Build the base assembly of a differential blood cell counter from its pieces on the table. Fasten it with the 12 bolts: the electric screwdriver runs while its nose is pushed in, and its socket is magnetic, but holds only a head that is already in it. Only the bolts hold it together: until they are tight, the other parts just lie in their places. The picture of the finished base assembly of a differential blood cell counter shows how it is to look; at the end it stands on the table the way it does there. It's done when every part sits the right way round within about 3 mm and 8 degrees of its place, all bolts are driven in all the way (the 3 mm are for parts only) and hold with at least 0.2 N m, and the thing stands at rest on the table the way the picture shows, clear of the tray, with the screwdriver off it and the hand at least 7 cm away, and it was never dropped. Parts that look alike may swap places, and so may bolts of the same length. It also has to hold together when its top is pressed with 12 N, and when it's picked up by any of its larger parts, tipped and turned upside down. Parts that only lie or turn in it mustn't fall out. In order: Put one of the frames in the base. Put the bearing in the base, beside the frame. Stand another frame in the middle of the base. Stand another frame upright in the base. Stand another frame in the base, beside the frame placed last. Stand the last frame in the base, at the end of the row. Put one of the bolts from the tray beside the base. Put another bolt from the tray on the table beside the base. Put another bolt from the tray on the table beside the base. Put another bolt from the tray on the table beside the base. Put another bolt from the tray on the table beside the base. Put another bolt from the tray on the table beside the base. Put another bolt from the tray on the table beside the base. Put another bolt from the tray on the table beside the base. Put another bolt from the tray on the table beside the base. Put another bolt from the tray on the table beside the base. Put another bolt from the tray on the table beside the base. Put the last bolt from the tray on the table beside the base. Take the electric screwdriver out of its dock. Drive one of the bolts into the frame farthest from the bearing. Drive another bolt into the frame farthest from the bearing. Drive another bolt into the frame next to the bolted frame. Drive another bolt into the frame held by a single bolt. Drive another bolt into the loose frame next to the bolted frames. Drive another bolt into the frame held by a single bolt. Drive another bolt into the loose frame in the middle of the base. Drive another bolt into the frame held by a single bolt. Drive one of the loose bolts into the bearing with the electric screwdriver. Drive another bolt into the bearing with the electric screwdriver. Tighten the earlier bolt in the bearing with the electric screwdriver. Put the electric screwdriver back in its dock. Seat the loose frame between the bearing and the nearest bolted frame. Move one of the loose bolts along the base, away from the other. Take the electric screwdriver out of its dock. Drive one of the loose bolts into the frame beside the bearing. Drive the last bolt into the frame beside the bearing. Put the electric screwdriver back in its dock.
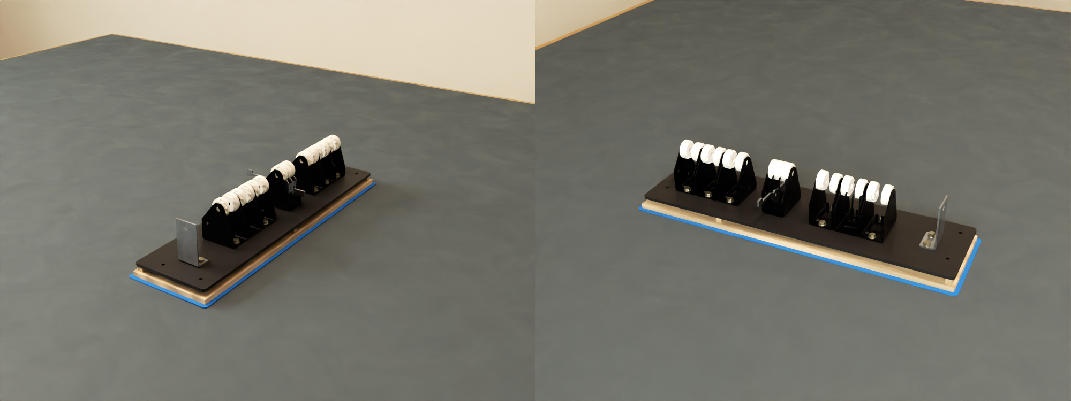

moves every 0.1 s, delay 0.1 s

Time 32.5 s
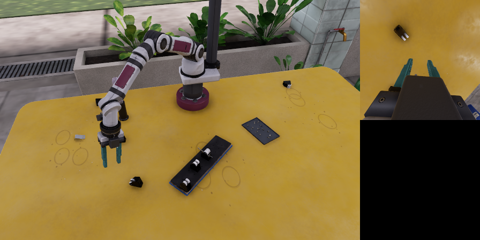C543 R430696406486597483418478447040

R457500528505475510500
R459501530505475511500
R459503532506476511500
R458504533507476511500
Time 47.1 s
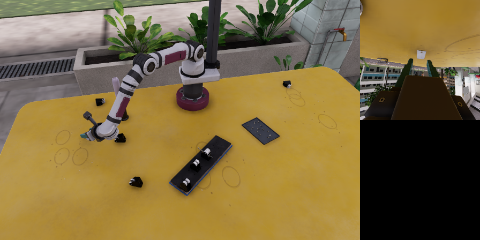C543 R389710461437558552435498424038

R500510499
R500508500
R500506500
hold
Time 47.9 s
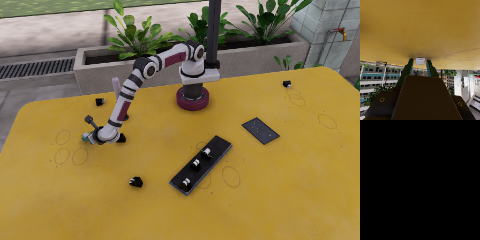C543 R389714461437558551436498423023

hold
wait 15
R500497500
R500492501
R499488501
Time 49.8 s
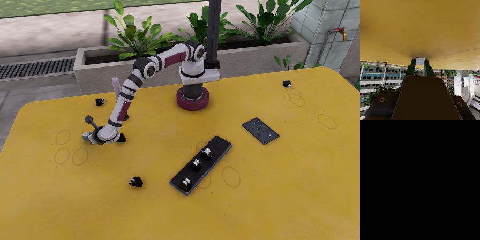C543 R389713461437558551436498423022

R499485500499500500500
R508487493495503502500
R519489485490507505500
R529493477485512508500
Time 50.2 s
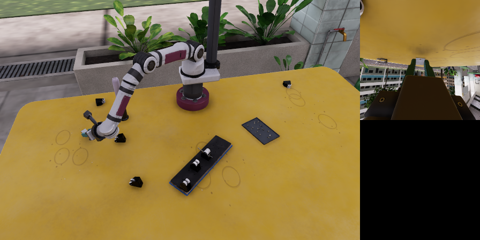C543 R391708460437559550435494424022

R537496472481515509500
R542498471479517510500
R545498471479518510500
R547499473479519510500
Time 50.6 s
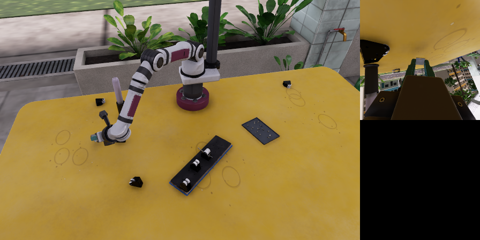C543 R408706447438564546423462448022

R548500475479520509500
R548500477480520509500
R548500481481521510500
R549500483481522510500
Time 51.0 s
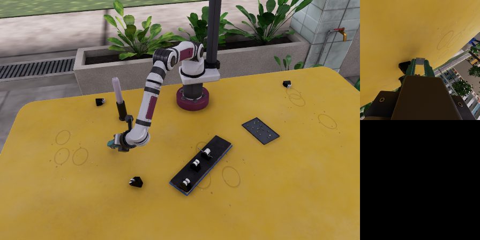C543 R429705436441568543421440486022

R551498484481522510500
R553497487481523511500
R553497490481524512500
R552499493482525512500
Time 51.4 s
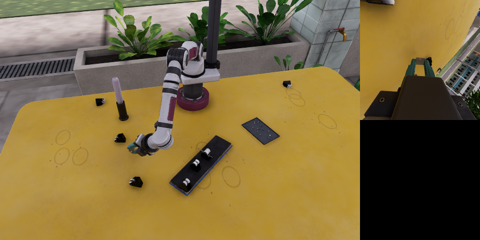C543 R449704430442570543433430524022

R551500496482525513500
R551499499482525514500
R551498501483525514500
R551498504483526516500
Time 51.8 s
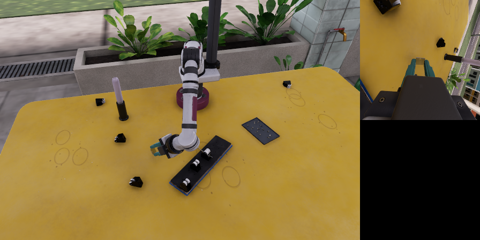C543 R474703429444570544469432567022

R552498507482526517500
R551499511482526518500
R550499516482527520500
R549499520481526521500
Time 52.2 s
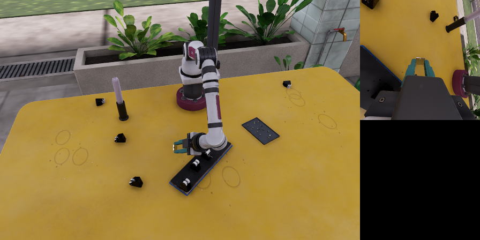C543 R493702432443567547509448585022

R546499523481525522500
R543501524481524523500
R540506524482523523500
R527514517487515515500
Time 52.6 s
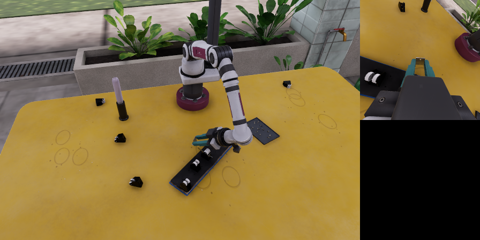C543 R516702443438560551557490581022

R511520507494506506500
R502516502
R500507500500501500500
hold
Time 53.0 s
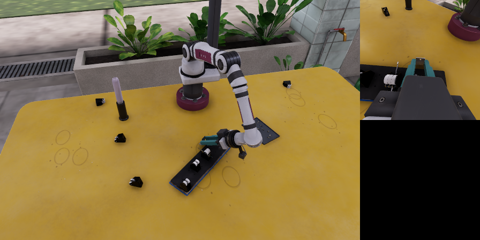C543 R520708446437558552565502576022

R500500500
hold
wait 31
R502501498
R505503496
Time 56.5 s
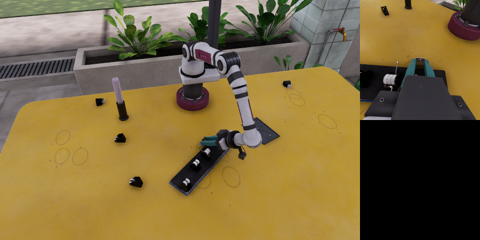C543 R520708446437558552565502576022

R505504496
R504503497
hold
R501500499
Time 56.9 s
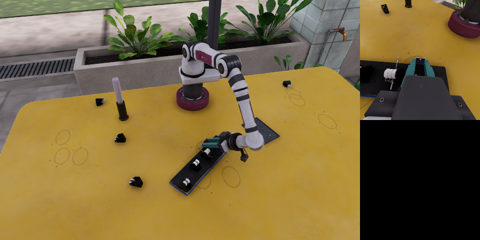C543 R522709445437558552565502576022

R501500499
hold
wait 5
R500501500500500499516
hold
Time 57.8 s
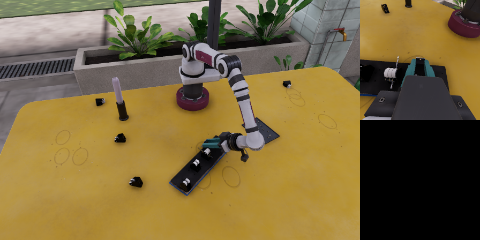C543 R522709444437558552565502576022

R500500500500500500500
hold
hold
hold
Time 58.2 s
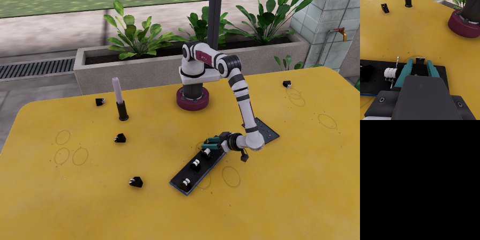C543 R522710444438558552565502576038

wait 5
R500497501
R500492501
R500488500
R500484500
R500485500501496495500
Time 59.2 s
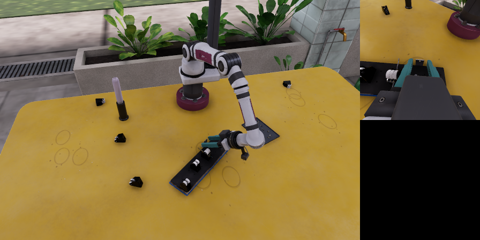C543 R522706445438559552565502576038

R500488499503491487500
R500493499505485479500
R499498500506480474500
R499501500506476471500
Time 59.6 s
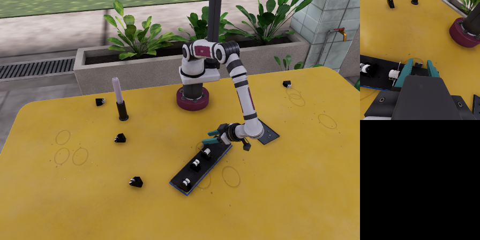C543 R522702444445570545549484586038

R500501499504473471500
R500501499502472473500
R500501499500471474494
R500501499498470476500
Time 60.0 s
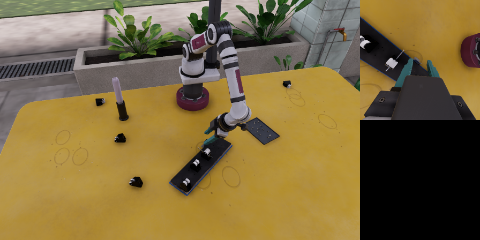C543 R522703444463588529500468595038

R500501500496468477500
R500501499495467479500
R500500499493468481500
R500500499493472485500
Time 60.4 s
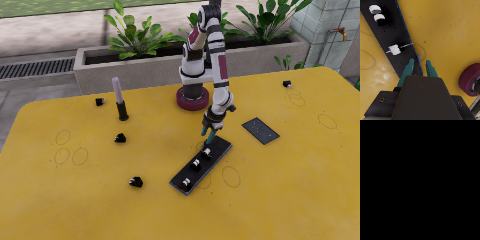C543 R523704443483598513452481586032

R500500499493478489500
R500500499495487494500
R500500499498495498500
hold
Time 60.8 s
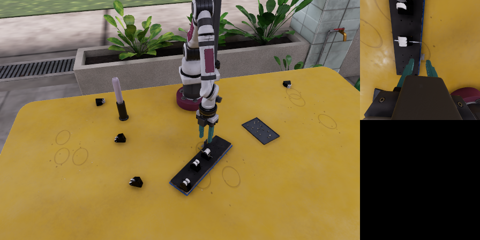C543 R523704442499600499425500566032

hold
hold
hold
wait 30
R500502500
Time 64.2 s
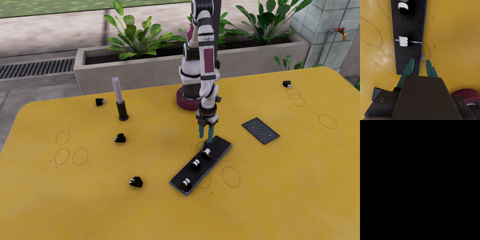C543 R523704442499600499425500566032

R500508501501498500500
R500512502501497500500
R500510502500497500500
R501507502499497500500
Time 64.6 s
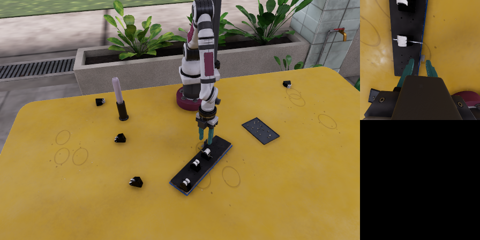C543 R523707443499600500423499563032

R501505502
R500504501500499500500
hold
R499501499
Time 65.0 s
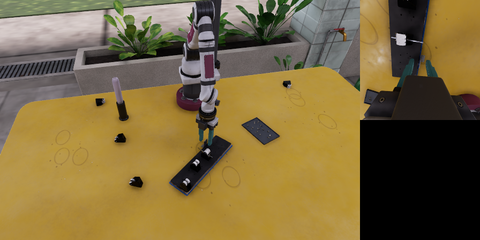C543 R523709443499600500421499561032

R500501499
R501501500500500500468
hold
hold
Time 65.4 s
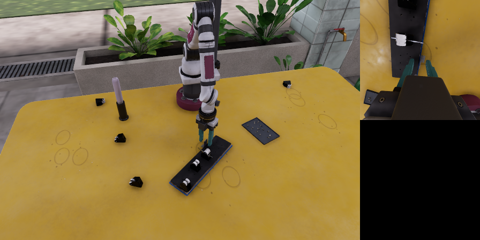C543 R523710443499600500421499561024

hold
hold
hold
hold
